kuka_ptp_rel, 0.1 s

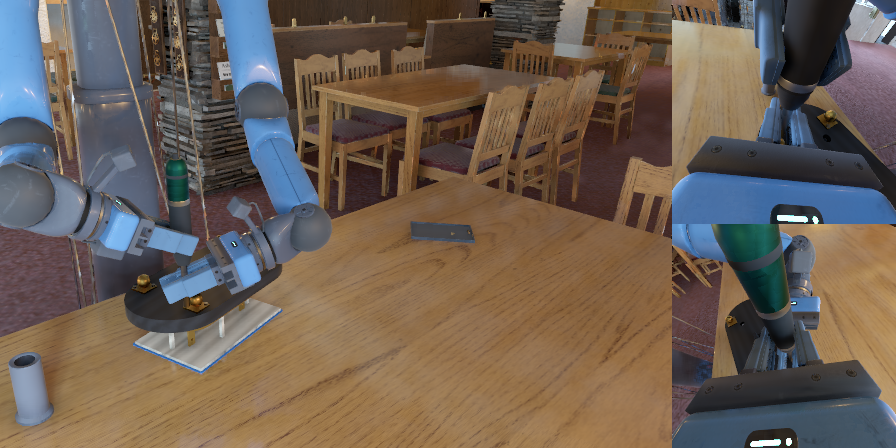R joints 11 18 84 64 -107 95, 527 -109 215, -4 88 -47, 100 3 -2, 30. L joints -16 29 45 74 -82 77, 521 -126 138, -20 -93 -30, -98 20 2, 14. Torso joints 724. Base. Camera 1291 -403 573, -74 55 -38, 58 81 3

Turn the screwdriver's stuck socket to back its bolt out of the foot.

R: GRIP(28.8)
L: GRIP(4.2)
